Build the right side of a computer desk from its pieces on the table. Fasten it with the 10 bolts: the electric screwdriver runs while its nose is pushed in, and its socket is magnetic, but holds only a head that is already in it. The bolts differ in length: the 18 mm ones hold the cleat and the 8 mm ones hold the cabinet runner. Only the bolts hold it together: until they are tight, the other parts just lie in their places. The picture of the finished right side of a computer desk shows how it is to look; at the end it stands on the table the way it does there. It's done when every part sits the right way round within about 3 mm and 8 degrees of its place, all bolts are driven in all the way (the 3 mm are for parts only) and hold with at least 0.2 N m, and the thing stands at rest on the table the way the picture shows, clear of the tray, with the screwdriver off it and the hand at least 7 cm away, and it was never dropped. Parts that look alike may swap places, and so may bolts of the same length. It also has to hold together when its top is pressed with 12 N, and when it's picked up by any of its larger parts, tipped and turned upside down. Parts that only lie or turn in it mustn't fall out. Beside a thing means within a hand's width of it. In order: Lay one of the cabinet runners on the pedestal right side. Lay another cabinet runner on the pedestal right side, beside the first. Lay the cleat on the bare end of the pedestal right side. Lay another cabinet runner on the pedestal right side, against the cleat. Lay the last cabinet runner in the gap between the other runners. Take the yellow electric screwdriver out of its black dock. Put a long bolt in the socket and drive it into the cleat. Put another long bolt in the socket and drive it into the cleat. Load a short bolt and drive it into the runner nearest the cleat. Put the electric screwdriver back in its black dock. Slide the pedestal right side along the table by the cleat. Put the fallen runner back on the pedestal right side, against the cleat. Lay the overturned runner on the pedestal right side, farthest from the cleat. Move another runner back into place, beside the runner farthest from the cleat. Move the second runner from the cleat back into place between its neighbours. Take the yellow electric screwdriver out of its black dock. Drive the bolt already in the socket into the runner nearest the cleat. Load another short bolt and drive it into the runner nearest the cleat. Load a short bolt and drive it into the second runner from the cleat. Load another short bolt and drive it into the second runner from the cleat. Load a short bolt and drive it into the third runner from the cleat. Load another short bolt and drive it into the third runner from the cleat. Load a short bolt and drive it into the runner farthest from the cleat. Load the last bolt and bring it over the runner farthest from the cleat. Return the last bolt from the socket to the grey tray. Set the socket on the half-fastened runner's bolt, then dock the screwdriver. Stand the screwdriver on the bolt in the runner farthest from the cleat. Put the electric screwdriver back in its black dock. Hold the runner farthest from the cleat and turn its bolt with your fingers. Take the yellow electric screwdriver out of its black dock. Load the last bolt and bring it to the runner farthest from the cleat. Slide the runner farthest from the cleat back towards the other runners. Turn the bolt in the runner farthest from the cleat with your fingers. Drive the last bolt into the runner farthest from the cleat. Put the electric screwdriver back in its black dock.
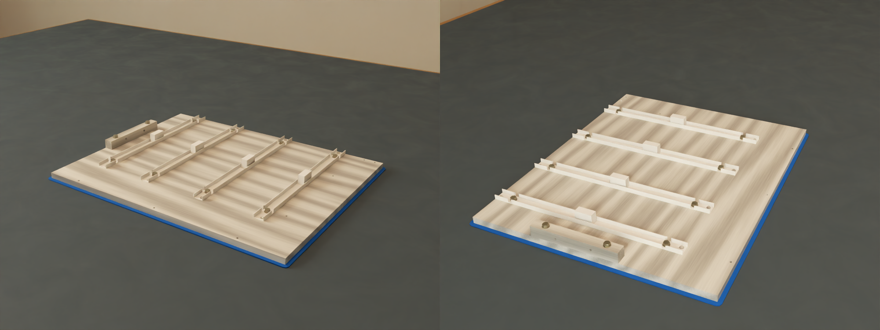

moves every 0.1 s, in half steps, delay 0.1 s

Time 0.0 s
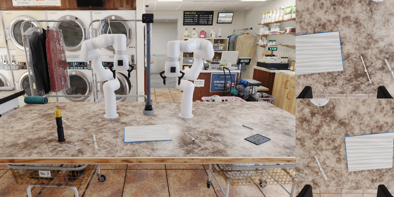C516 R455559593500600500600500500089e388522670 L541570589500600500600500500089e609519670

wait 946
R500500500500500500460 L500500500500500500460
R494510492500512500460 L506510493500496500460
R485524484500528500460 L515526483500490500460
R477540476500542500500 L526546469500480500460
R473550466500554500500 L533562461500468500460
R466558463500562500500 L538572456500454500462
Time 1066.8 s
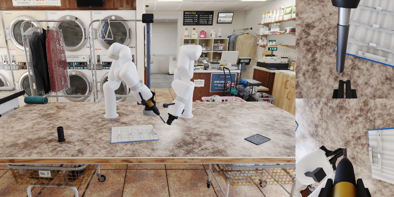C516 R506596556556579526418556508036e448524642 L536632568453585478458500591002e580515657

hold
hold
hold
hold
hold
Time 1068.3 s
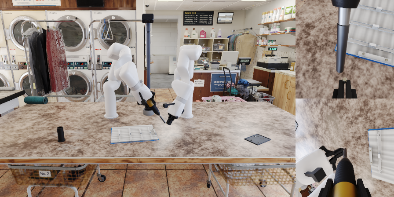C516 R506596556556579526418556508036e448524642 L536632568453585478458500591002e580515657

hold
hold
hold
hold
hold
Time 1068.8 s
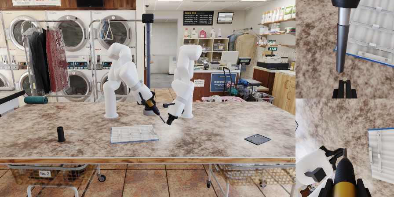C516 R506596556556579526418556508036e448524642 L536632568453585478458500591002e580515657

hold
hold
R502498507
R503498511
R505500512
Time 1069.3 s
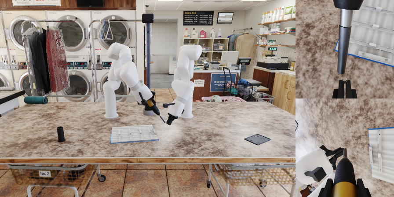C516 R506596558556578526418556508036e448524643 L536632568453585478458500591002e580515657

R504502509
R505502505
R505504503 L500498500
R504506501
R505504503
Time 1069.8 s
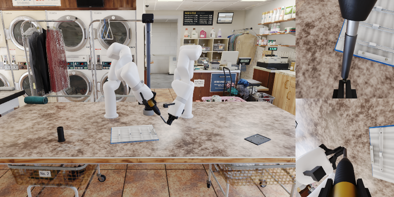C516 R507597559556579526418556508036e448523644 L536632568453585478458500591002e580515657

R507504504 L498496500
R509502504
R509498504
R507496504502502499500
R507498504510512501500
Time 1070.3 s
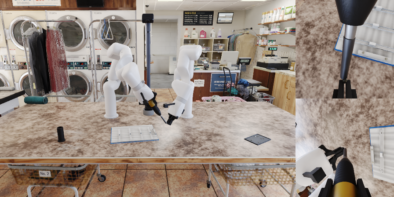C516 R508597559555579525417555509036e448524644 L536632569453585478458500591002e580515658

R505502503518524501500
R503502503522528502500
R503500505522530502500
R505500505522530503500e504500507 L495498497
R505500503522530503500
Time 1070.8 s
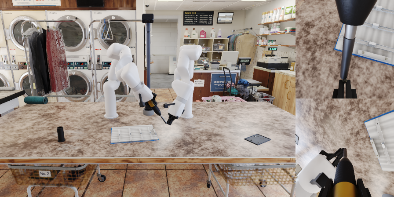C516 R508597559558578524420548536036e447523644 L536632569453585478458500591002e580515658

R505500503522530502500
R505498503522530502500
R505498503522530502500
R507498504522530502500
R505500503522530502500
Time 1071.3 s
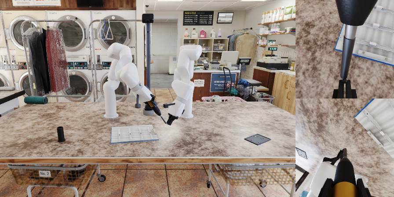C516 R508597559561577522435532569036e447523646 L536632568453585478458500591002e580515657

R505500503524530502500
R505500503522530502500
R505498503522530502500
R505498503522530502500
R503500505522528502500e502500507
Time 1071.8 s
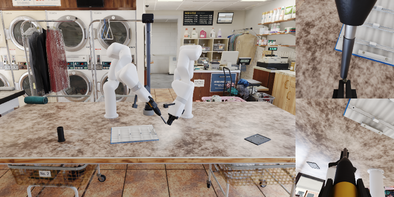C516 R508597559562576519454515587036e447522647 L536632568453585478458500591002e580515657

R503498503515518500500
R503498503
hold
hold
hold
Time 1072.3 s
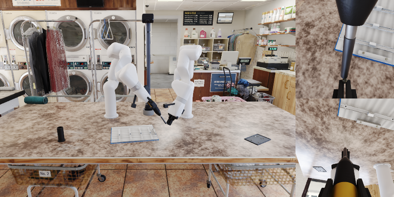C516 R508597559563576518464508593036e447522648 L536632568453585478458500591002e580515657

hold
hold
hold
hold
hold
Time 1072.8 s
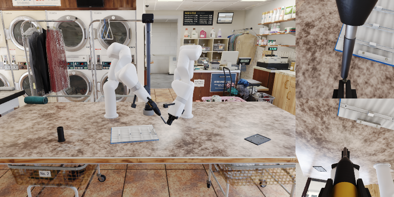C516 R508597559563575518464508593036e447522648 L536632568453585478458500591002e580515657

hold
hold
hold
hold
hold
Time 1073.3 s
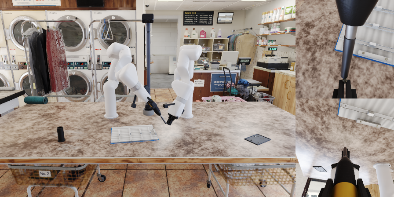C516 R508597559563575518464508593036e447522648 L536632568453585478458500591002e580515657

hold
hold
hold
hold
hold
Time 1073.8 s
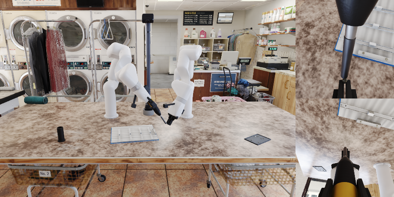C516 R508597559563575518464508593036e447522648 L536632568453585478458500591002e580515657

R501498502
R498492500500498498500
R494488499499496498500
R493488496491486496500
R493494496485478494500 L501502502
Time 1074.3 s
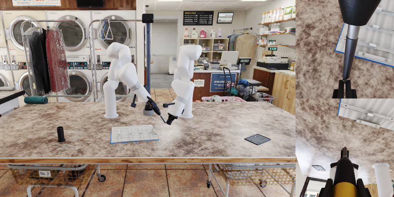C516 R507596559563575519461509592036e446522648 L535632568453585478458501591002e580515657

R497496495481474493500
R499500498483474494500
R499498498481472493500
R497498497481472493500
R499496496481474493500
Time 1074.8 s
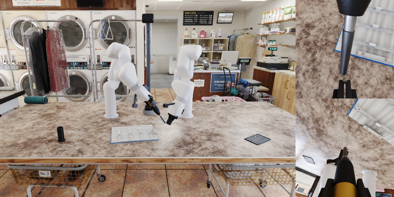C516 R507596558562575522441527576036e447522646 L536632568453585478458500591002e580515658

R499498498481474495500
R497498497481472495500
R499498498483472494500
R497500497483474494500
R499498498481474493500e509504496
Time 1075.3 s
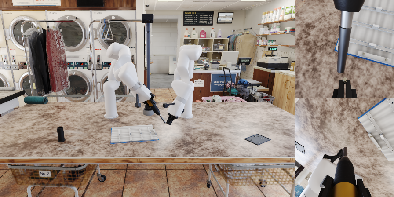C516 R506596558560576524426542552036e447523644 L536632568453585478458500591002e580515658

R499498498481472495500
R499498498481472495500
R497498495481472493500
R497498495483474494500
R499498498484476496500
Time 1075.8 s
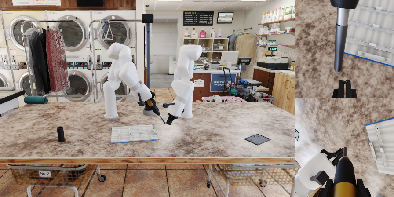C516 R506596557557578526418553523036e448524643 L536632568453585478458500591002e580515658

R499498498486480497500
R499498498491488496500
hold
hold
hold
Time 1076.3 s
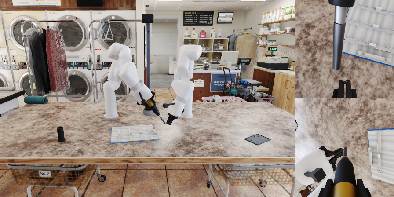C516 R505596556556579526418556508036e448524642 L536632568453585478458500591002e580515658

hold
hold
hold
hold
hold
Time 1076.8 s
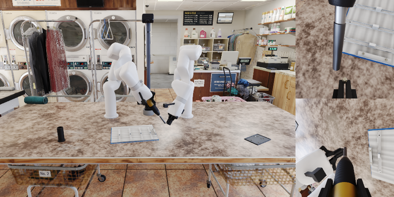C516 R506596556556579526418556508036e448524642 L536632568453585478458500591002e580515657

hold
hold
hold
hold
hold
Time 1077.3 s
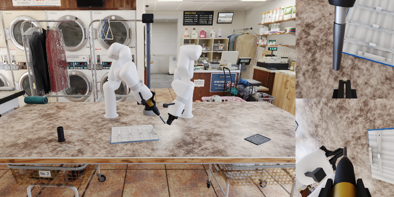C516 R506596556556579526418556508036e448524642 L536632568453585478458500591002e580515657

hold
hold
hold
hold
hold
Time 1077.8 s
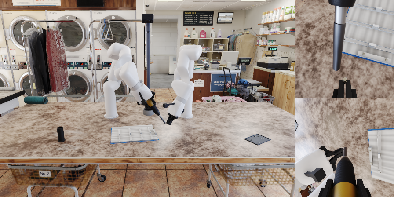C516 R506596556556579526418556508036e448524642 L536632568453585478458500591002e580515658

hold
hold
hold
hold
hold
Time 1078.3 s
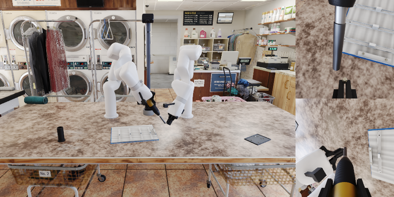C516 R506596556556579526418556508036e448524642 L536632568453585478458500591002e580515658

hold
hold
hold
hold
hold
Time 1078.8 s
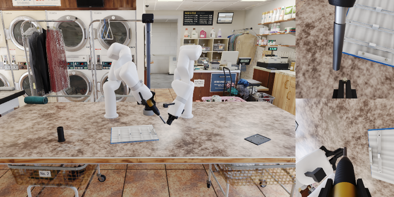C516 R506596556556579526418556508036e448524642 L536632568453585478458500591002e580515658

hold
hold
hold
hold
hold
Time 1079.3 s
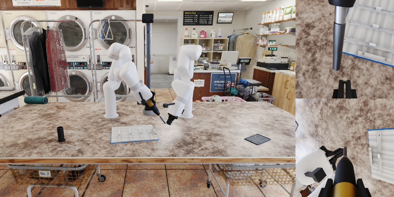C516 R506596556556579526418556508036e448524642 L536632568453585478458500591002e580515658

hold
hold
hold
hold
hold
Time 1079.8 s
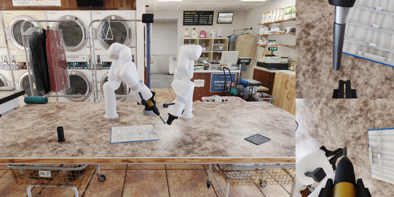C516 R506596556556579526418556508036e448524642 L536632568453585478458500591002e580515658

hold
hold
hold
hold
hold
